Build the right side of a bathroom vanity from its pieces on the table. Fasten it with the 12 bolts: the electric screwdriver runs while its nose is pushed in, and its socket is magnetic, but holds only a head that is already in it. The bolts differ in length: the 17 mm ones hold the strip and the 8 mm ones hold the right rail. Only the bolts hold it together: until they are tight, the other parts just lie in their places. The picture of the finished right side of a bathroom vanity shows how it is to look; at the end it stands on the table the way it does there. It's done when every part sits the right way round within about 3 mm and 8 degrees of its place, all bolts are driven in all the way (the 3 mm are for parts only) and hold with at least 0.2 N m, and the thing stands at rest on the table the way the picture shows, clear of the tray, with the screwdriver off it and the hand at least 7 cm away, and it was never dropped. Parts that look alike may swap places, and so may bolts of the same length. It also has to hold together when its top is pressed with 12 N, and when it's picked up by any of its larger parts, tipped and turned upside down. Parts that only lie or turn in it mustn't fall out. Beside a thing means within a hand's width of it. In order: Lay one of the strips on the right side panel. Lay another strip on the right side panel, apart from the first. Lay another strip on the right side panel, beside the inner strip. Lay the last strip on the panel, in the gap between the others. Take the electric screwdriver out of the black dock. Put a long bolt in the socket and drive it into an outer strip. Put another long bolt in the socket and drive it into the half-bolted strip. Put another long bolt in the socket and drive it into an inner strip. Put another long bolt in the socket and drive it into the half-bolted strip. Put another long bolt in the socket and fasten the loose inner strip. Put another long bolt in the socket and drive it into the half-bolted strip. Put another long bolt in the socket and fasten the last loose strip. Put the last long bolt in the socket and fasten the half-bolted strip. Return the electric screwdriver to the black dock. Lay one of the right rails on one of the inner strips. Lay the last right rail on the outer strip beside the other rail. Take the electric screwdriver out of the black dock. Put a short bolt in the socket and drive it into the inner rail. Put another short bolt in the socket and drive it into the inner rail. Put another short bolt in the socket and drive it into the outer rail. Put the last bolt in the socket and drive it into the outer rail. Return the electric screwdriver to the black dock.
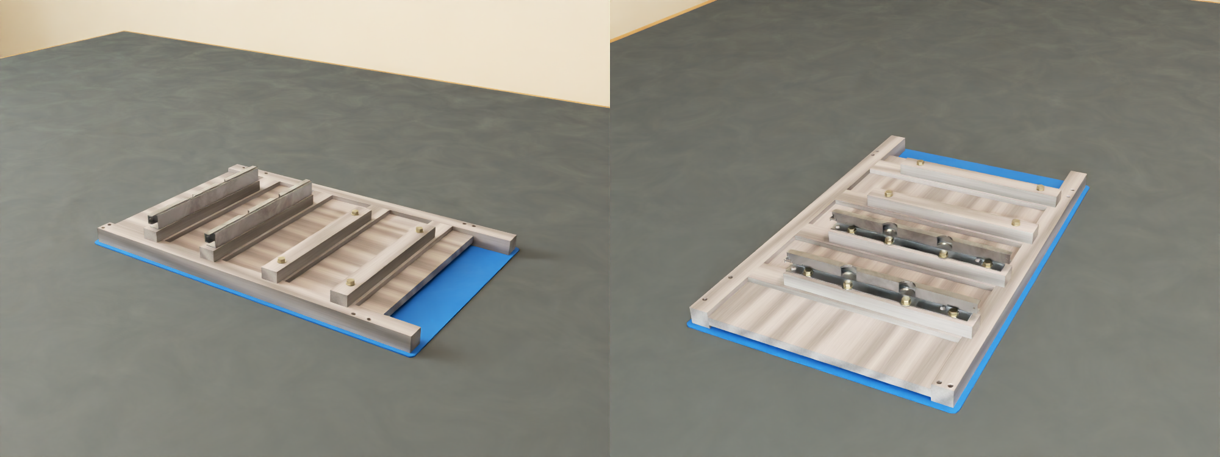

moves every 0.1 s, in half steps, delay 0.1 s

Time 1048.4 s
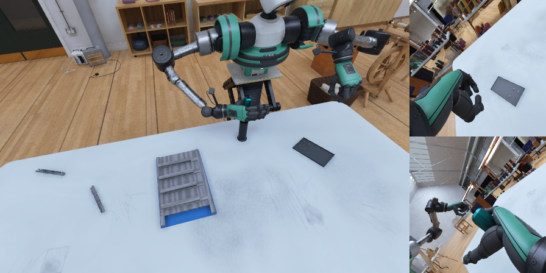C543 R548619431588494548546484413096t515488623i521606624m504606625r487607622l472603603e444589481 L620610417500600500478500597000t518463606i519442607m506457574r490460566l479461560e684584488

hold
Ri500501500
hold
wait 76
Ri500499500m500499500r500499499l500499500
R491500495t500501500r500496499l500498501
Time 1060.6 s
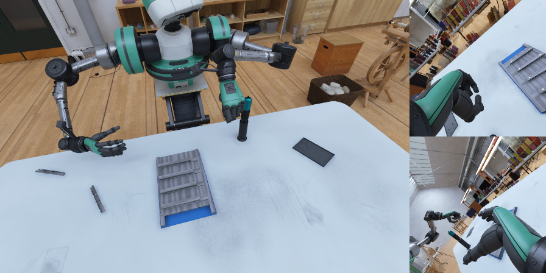C543 R408622388588494547546484413096t515488623i521606624m504606625r487607622l472604602e336588455 L512610393500600500477500597000t518463606i519442607m506457574r490460566l479461560e576584463

B500440500
B500442500
B500445501
B500447500
B500451500
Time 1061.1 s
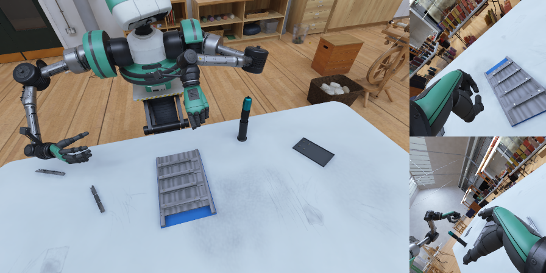C543 R375622381588494548546484413096t515488623i521606624m504606625r487607622l472604602e306588448 L479610385500600500477500597000t518463606i519442607m506457574r490460566l479461560e545584457

B500454500
B500458501
B500462500
B500467500
B500471500
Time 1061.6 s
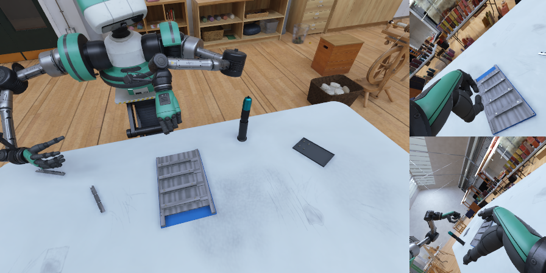C543 R353622376588494548546484413096t515488623i521606624m504606625r487607622l472604602e283588442 L457610380500600500477500597000t518463606i519442607m506457574r490460566l479461560e523584451

B500475501
B500480500
B500486500
B500491500
hold
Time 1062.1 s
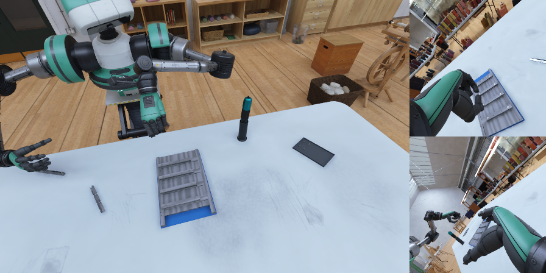C543 R343622373588494548546484413096t515488623i521606624m504606625r487607622l472604602e271588440 L447610378500600500477500597000t518463606i519442607m506457574r490460566l479461560e511584449

hold
hold
hold
hold
hold
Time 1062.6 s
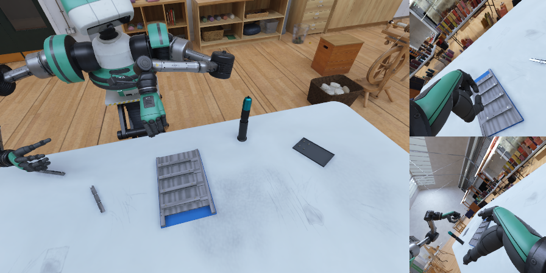C543 R342621373588494548546484413096t515488623i521606624m504606625r487607622l472604602e270588439 L447610378500600500477500597000t518463606i519442607m506457574r490460566l479461560e510584449

hold
hold
hold
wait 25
Ri499500500m500491500r500498500
Ri497500500m500470494r500475500l501490505
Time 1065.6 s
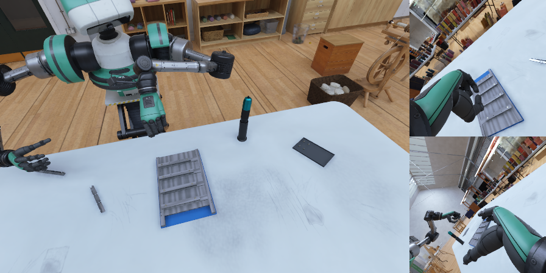C543 R342622373588494548546484413096t515488623i521606624m504606625r487607622l472604602e270588439 L447610378500600500477500597000t518463606i519442607m506457574r490460566l479461560e510584449

Ri495500500m501447474r501445484l504461505
Ri495500500m502448453r502440459l507438484
Rm501468457r503460446l506447458
Rr502485464l503473455
Rm501499492r501498486l501496474
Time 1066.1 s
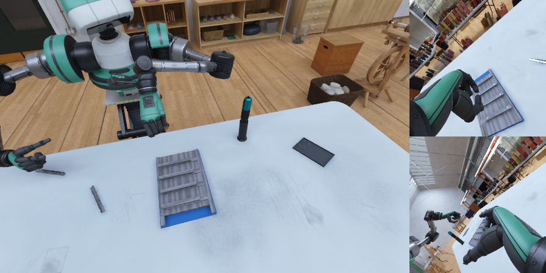C543 R342622373588494548546485413072t515488623i516605624m506544579r490540576l478539578e270588439 L447610378500600500477500597000t518463606i519442607m506457574r490460566l479461560e510584449

Rm500500497r500500498l501500492
Rr500501496l500501496
hold
R501500499t500503501i500491502l500501497
R507504495493494502500t500508502i500485502
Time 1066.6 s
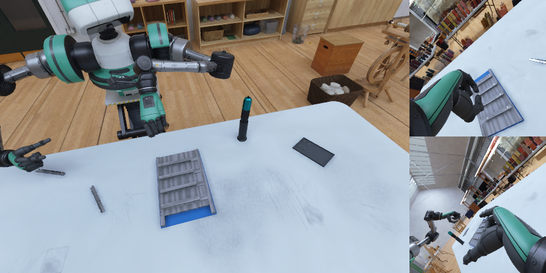C543 R342622373588494548546485413072t515488623i515606624m506544574r490540567l479539561e270588439 L447610378500600500477500597000t518463606i519442607m506457574r490460566l479461560e510584449

R512510492486488503500t500511501i500484497
R521516486480482506500t500512501i500488493
R526520481476478508500t500509498i500489485
R530522479473476508500t500509493i501489485
R532522480473476508500t500510487i501490490
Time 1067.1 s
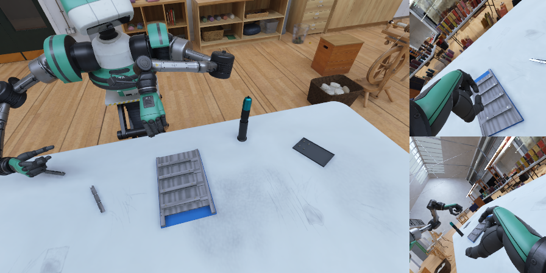C543 R346625371581504558557476422047t515502625i515584618m506544574r490540566l479539560e275602437 L447610378500600500477500597000t518463606i519442607m506457574r490460566l479461560e510584449

R532520480473476508500t500511484i501490496
R532520480472476510500t501511488i501494500
R530520482472476510500t501512493i501495500
R530520482473476508500t501511498i500496500
R530520482473474508500t500503499i500498499
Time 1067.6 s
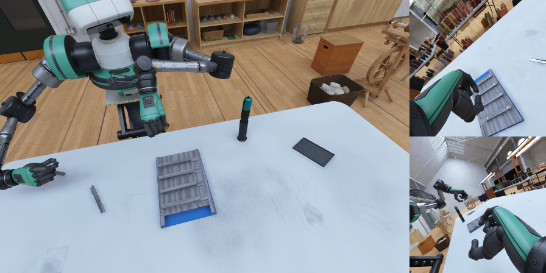C543 R354632366564527572576463446021t517521607i517570608m506544574r490540566l479539560e288612423 L447610378500600500477500597000t518463606i519442607m506457574r490460566l479461560e510584449

R532520483472474510500t500502499i501494498m500500499r500500498l500500499
R532520483471476508500t500507497i502488495m501500497r500500497l500500497
R531520485472476507500t501516494i503482492r500500497
R529520486473474508500i502488495m500500497r500500497l501500497
R529520486472474510500t500496502i498510504m500500502r500500502l500500502
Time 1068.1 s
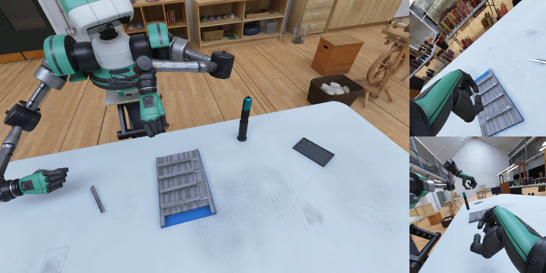C543 R361638362547547575587459471005t517530604i519557603m507543571r490540564l479539557e302614410 L447610378500600500477500597000t518463606i519442607m506457574r490460566l479461560e510584449

R529520486472476510500r500500502l500500502
R528520485471476508500
R528520485471474508500t500496502m500500502r500500501l500500501
R529520483473474508500
R529522486473476508500
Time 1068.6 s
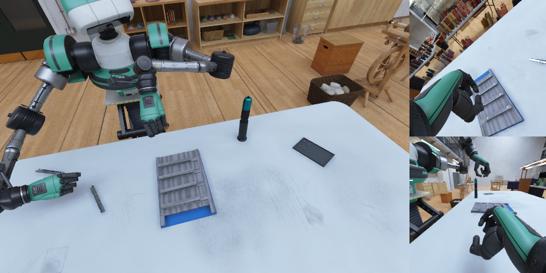C543 R368645357523570568593464505013t517527606i517567607m507543574r490540565l479539559e315610400 L447610378500600500477500597000t518463606i519442607m506457574r490460566l479461560e510584449

R529522486472476510500
R528522488471474508500
R529522486471474508500
R529522486473474508500
R529522486473476508500
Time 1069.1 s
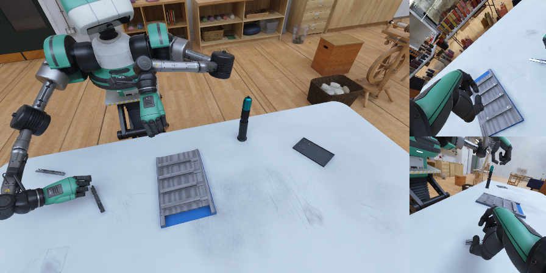C543 R375652353504585552591475534014t517527607i517567607m507543574r490540566l478539559e327605394 L447610378500600500477500597000t518463606i519442607m506457574r490460566l479461560e510584449

R526522486472476507500
R525522485471474508500
R525522485473476508500
R524520489476478508500
R518516492480482506500
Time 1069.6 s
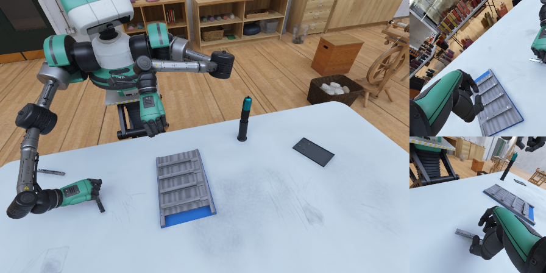C543 R381658348488595530582492557014t517527607i517567607m507543574r490540566l478539559e337601392 L447610378500600500477500597000t518463606i519442607m506457574r490460566l479461560e510584449

R513510495486488503500
R506504497492494500500
hold
R500500500
hold
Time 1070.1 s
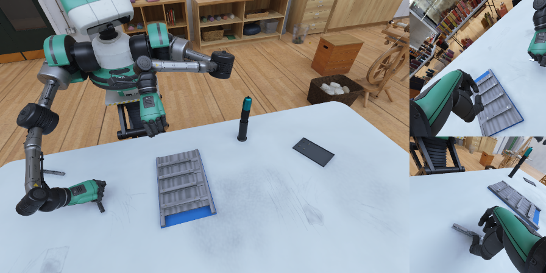C543 R383660347484597520577500564014t517527607i517567607m507543574r490540566l478539559e339601392 L447610378500600500477500597000t518463606i519442607m506457574r490460566l479461560e510584449

hold
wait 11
R500508500
R500522500500500503500
R500528503
R499526501
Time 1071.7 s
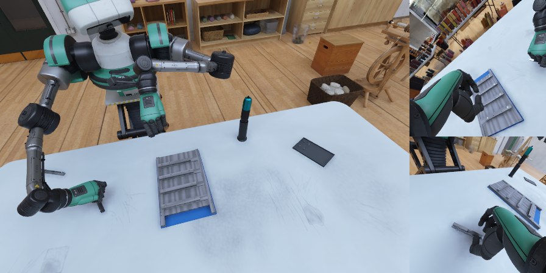C543 R383662347484597520577500563014t517527607i517567607m507543574r490540566l478539559e341602392 L447610378500600500477500597000t518463606i519442607m506457574r490460566l479461560e510584449

R500520500
R500518500
R500512500
hold
R500500500
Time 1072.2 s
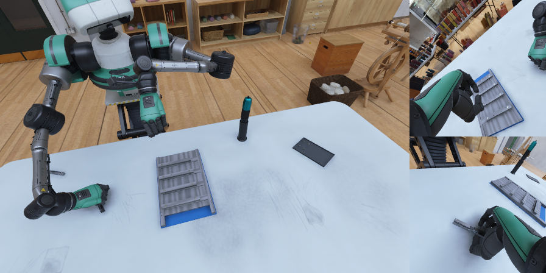C543 R383668347483596520577500563014t517527607i517567607m507543574r490540566l478539559e344602392 L447610378500600500477500597000t518463606i519442607m506457574r490460566l479461560e510584449

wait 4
R499500501
R499502501
R500504500
hold
R501504501
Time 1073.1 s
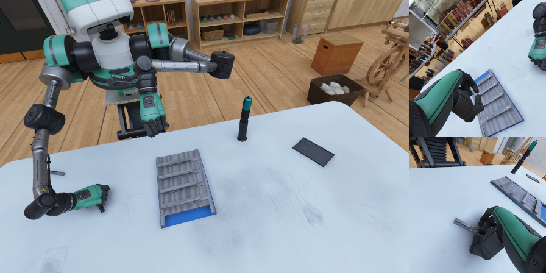C543 R383668347483596520577501563014t517527606i517567607m507543574r490540566l478539559e344602392 L447610378500600500477500597000t518463606i519442607m506457574r490460566l479461560e510584449

Rt500503500i500497500
Ri500498500m500500499
R499502501t500505499i501496499m500500497r500501498l500500498
Rt500507498i501495498r500500497l501500497
Rm500500497
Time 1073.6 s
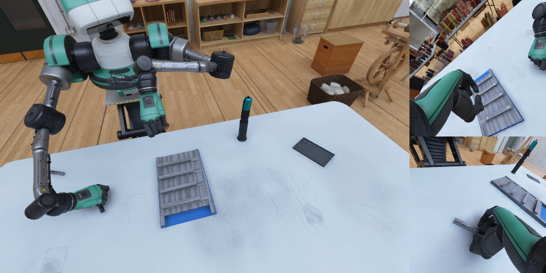C543 R383668347483596520577501564009t518530606i518564607m507543573r490540565l478539558e344602392 L447610378500600500477500597000t518463606i519442607m506457574r490460566l479461560e510584449

Rt500504499i500496499m500500497r500500497l501501498
Rt499497502i499502502m500500502r500500502l500500502
R500502500t499495502i499503502m500500502l500500503
Rt500497501i500501501m500500504r500500504
R500504500t500501500i500497500m500501500r499500500l500500501
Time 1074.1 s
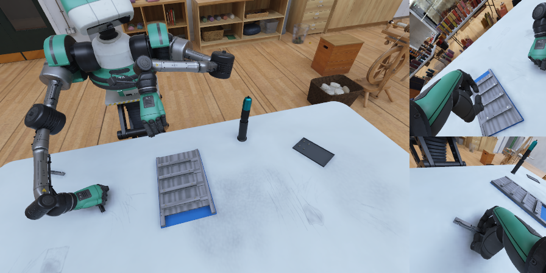C543 R383669347483596520577500564005t518533605i518562607m507543572r491540564l479539558e345603392 L447610378500600500477500597000t518463606i519442607m506457574r490460566l479461560e510584449

Rt500505499i501494498m500500497r500500497l500500497
Rt500505499l501500497
Rt500505499i501495499m500500497r500500497
R499502501m500500497r500500497l501501498
Rm500500497l500500498
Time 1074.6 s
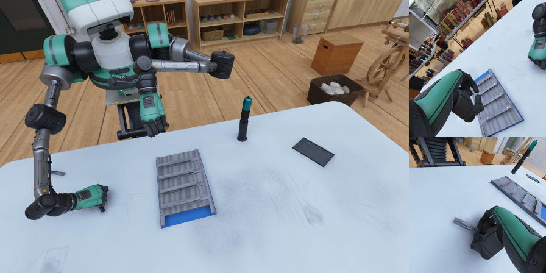C543 R383669347483596520577500564002t518534605i519559606m507543569r490540562l479540556e345602392 L447610378500600500477500597000t518463606i519442607m506457574r490460566l479461560e510584449

R499502501t500505498i500495498m500500497r500500497l500500498
Rm500500497r500500497l500500498
Ri501495498m500500497l500501498
Rr500501498l500501498
Rm500501498
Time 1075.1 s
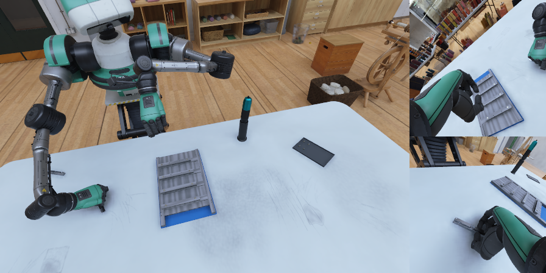C543 R383669347483596520577500564002t518534605i518559607m507544565r491540558l479540553e345603392 L447610378500600500477500597000t518463606i519442607m506457574r490460566l479461560e510584449

Rl500501499
Rr499501499l500501499
Rm500501499
Rr499501499
Rr500502499
Li500500501
Lt500504506i499495508m500500506
Lt500515514i498480516m499497522
Lt501536518i501464516m498475543
Lt499542512i503462509m500443544
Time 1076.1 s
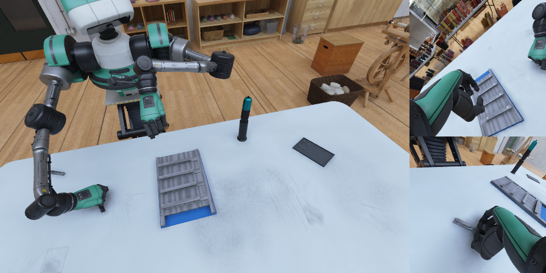C543 R383669347483596520577500564003t518534605i519559607m507545562r490543556l478542551e345603392 L447610378500600500477500597014t518472616i517430620m506457588r490460566l479461560e510584449

Rt501505498 Lt499531504i505472501m501446528
Lt497516498i505488498m502464509
Lt498507498i504495499m501483500
hold
Li501497499
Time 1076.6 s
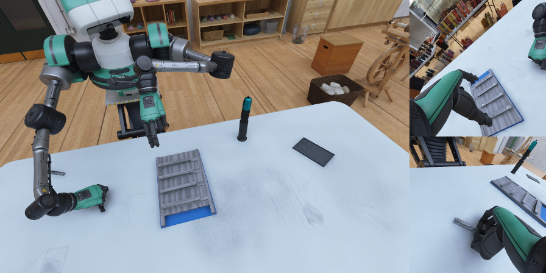C543 R383669347483596520577500564003t518534605i519559607m507545562r490543556l478542551e345603392 L447610378500600500477500597096t515511623i523396625m506396626r490460566l479461560e510584449

hold
R499500501 Lt500494501i500506501m500503499
R499490501 L493504502503496503500m500505499
R499476499501500499500 L487508502505492507500t500492501i500506501m500507500
R499460499 L480512504508488512500t500493500i500505500m500506500
R500450500 L476516505510484515500t500492500i500508500m500508500
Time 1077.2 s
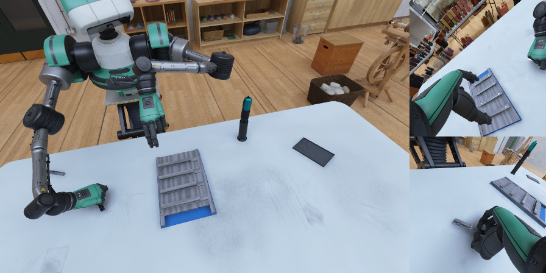C543 R383667347483596520577500564003t518534605i519559607m507545562r490543556l478542551e343602392 L446611378499600501475499597093t515507624i524400625m506397625r490460566l479461560e509584448

R500442503500504497500 L473520505512482517500i500511500m500512500
R500440508498508493500e438490499 L470522505512480517500t500492500i500505500m500512500
R501458520497516486500 L470522505513480518500t500493500i500508500m500512500
R503480532498524479500 L470522505513480518500t500491500i500507500m500506500
R501494537499528475500 L469522504513480518500t500488500i500511500m500508500
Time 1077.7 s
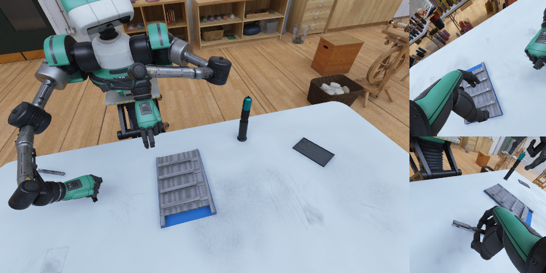C543 R383653349489597520581497559003t518534605i519559607m507545562r490543556l478542551e329601392 L438616380482598510460483590067t515495624i524411626m506414625r490460566l479461560e506588443

R501496537499528475500 L468522505511480518500t500488500i500512500m500507500
R503496535496528475500 L469524507511480518500t500489500i500511500m500511500
R503496535496530475500 L469524510513482518500t500497500i500502500m500502500r500499499
R501496537498530473500 L469522510513480518500t501487498i499506499m500507499r500499498l500500498
R501498537498528473500 L469522510513480518500t502475493i499512497m500512496r500500497
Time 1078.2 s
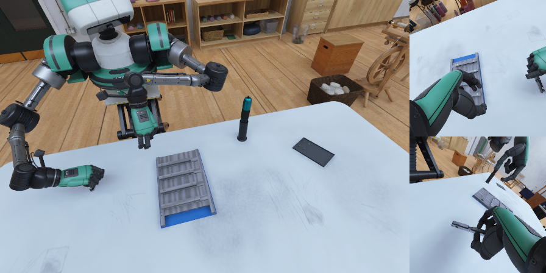C543 R385652357512598516590482540003t518534605i519559607m507545562r490543556l478542551e307608403 L430621381466593515450468581039t515481624i524427626m506426625r490460566l479461560e502593440

R501498537498528473500 L469522510512480517500t503468490i498517496m500517495r500500497l501500497
R504498537496528475500 L468522508511480518500i499514497m500514496r500500497l501499497
R504498537498528476500 L465524508512480519500t498517505i501493502m500494503r500500502l500500502
R504498537498528476500 L465524508513480518500r500500502l500500502e490518496
R504498537496528475500 L465524508513480518500m500489504
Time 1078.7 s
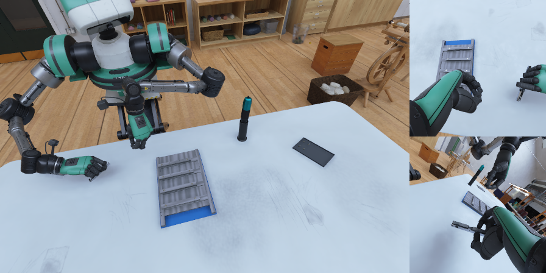C543 R387651367539592506590460516003t518534605i519559607m507545562r490543556l478542551e291610418 L420628384446583518443449564000t517453617i523440623m506441621r490460562l479460556e499599439

R504498537496528475500 L465522508512480517500t499509502r500500502l500500501
R504498537496528475500 L464524510511482518500l500500501
R504498537496528475500 L462526508510484515500
R507498537498526476500 L459534509507488510500
R507500534498524476500t500506498i501494497 L458538507503494506500
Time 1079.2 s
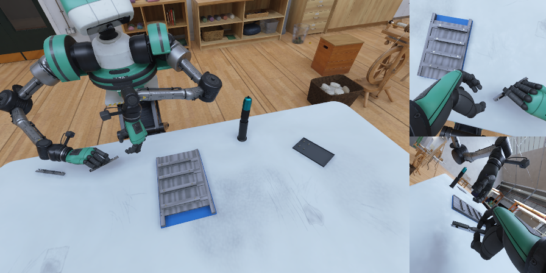C543 R389650376558581490581441495003t518534606i519559607m507545562r490543556l478542551e280609433 L410634386432571516442434548031t515476624i524431625m506430625r490460566l479461559e496605438

R505500527498520482500 L466532507
R504500520498516487500 L476522505
R503500511 L489510503
hold
L500500500
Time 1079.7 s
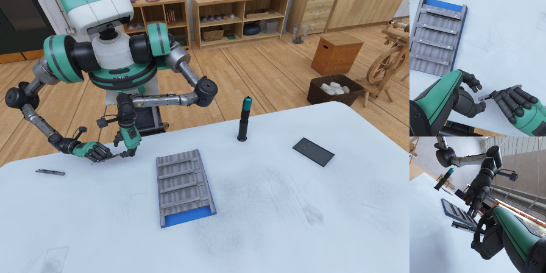C543 R390650382566572479570431484003t518534606i519559607m507545562r490543556l478542551e278613444 L402641387430569515443432546031t515476624i524431625m506430625r490460566l479461559e492609437

hold
hold
hold
hold
hold
hold
R499498501
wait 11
Rt501506497
hold
hold
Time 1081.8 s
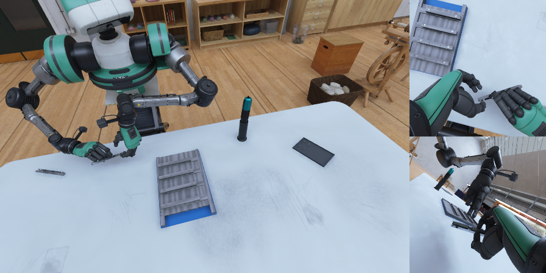C543 R390650382566572479570431485003t518534606i519559607m507545562r490543556l478542551e278613444 L402641387430569515443432546031t515476624i524431625m506430625r490460566l479461559e492609437

hold
hold
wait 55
Ri501495498
hold
hold
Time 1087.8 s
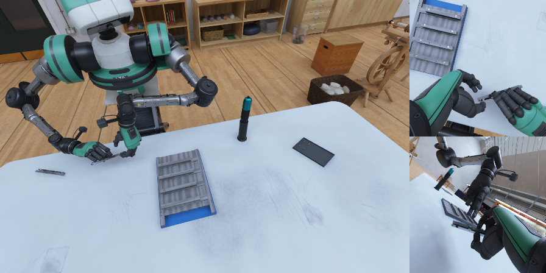C543 R390650382566572479570431485003t518534606i519559607m507545562r490543556l478542551e278613444 L402641387430569515443432546031t515476624i524431625m506430625r490460566l479461559e492609437

Rt501507497i501494497
hold
hold
Ri500494497
hold
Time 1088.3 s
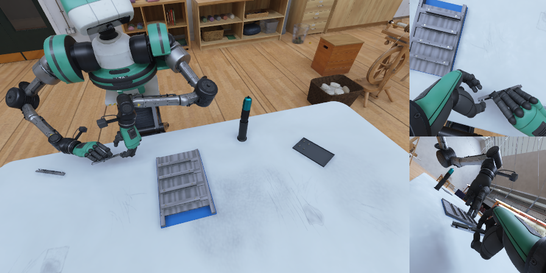C543 R390650382566572479570431485003t518535606i519559608m507545562r490543556l478542551e278613444 L402641387430569515443432546031t515476624i524431625m506430625r490460566l479461559e492609437

hold
hold
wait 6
L499504501499502501500
L496512502495508506500
Rt500507497 L493522502489516512500
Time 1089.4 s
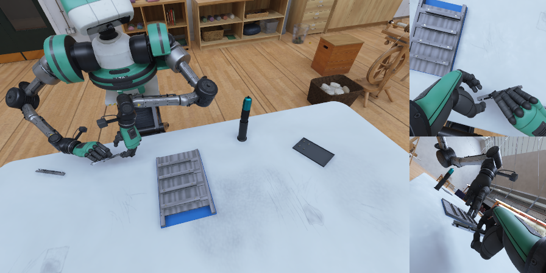C543 R390650382566572479570431485003t519534606i518559608m507545562r490543556l478542551e278613444 L402641387430569515443432546031t515476624i524431625m506430625r490460566l479461559e492609437

L493526502486520515500
L494526503486520515500
L496524502488518513500
L494518500490514510500
L497510500495506506500
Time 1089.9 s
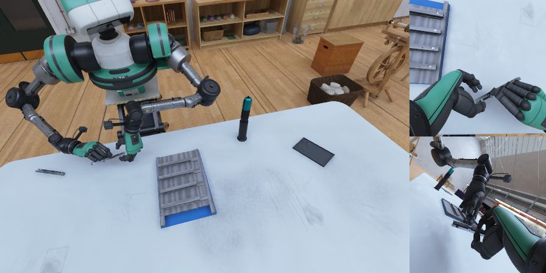C543 R390650382566572479570431485003t518534606i518559608m507545562r490543556l478542551e278613444 L400647388425563520460432561031t515476624i524431625m506430625r490460566l479461559e495613444

hold
hold
L500498500
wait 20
L493506502501504501500
L485514502500506503500
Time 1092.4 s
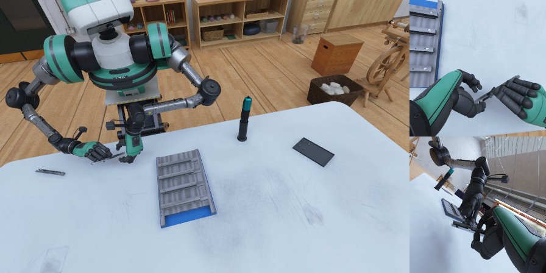C543 R390650382566572479570431485003t518534606i518559608m507545562r490543556l478542551e278613444 L400648388424561521463432564031t515476624i524431625m506430625r490460566l479461559e495614445

L480518504500504503500
L480518506
L486512506
hold
hold
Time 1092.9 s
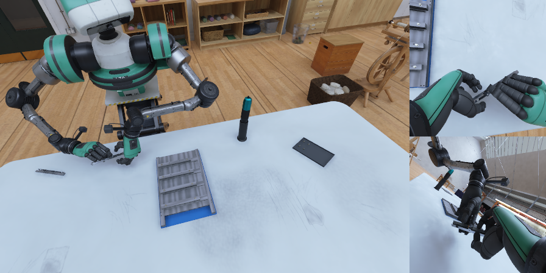C543 R390650382566572479570431485003t518534606i518559608m507545562r490543556l478542551e278613444 L395652389424560523466432565031t515476624i524431625m506430625r490460566l479461559e493616444

Lt500498500i500501500m500502500
Lt500495500i500504500m500505500
hold
Li500504500m500504500
Lt500497500i500501500r500500499
Lt501491498i499503499m500504499r500500498l500500498
Lt501489497i499504499m500505498r500500497
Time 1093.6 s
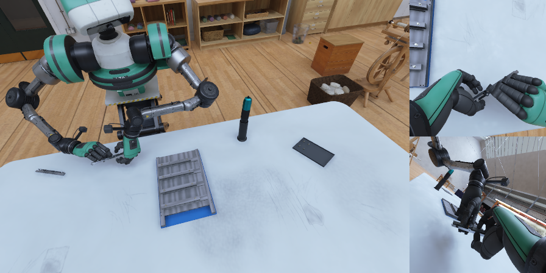C543 R390650382566572479570431485003t518534606i518559608m507545562r490543556l478542551e278613444 L395652389423560523466432565021t515471624i524435625m506435625r490460566l479461559e493616444

Lt501487496i499506498m500506497r500500497l501500497
Lt501489497i500506499m500505498r500500497
Lm500504499r500500497l501499498
Li500503500m500504499r500500497l500500498
Lt500493498i499504499m500505499r500500497l500500498
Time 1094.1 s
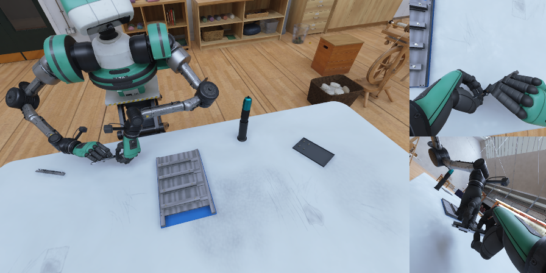C543 R390650382566572479570431485003t518535606i518559608m507545562r490543556l478542551e278613444 L395652389423560523466432565003t516459622i523441624m506441623r490460562l479460556e493616444

Lt501492497m499506498r500500497l500500498
Lt501491497i499504499l500499498
Li500504499r500499498l500499498
Ll500499498
Lt501490497i500504499
Lr499499499l500499499
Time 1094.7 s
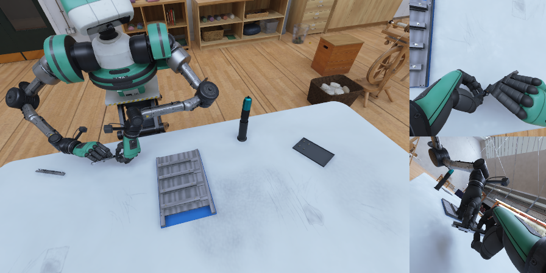C543 R390650382566572479570431485003t518535606i518559608m507545562r490543556l478542551e278613444 L395652389424560523466432565002t516460622i523442624m506442623r491459557l479459552e493616444

Lt501490496m500506498
Li499505498r499499499
Lt501489496r500499499
Lr500498499
Lm500506498
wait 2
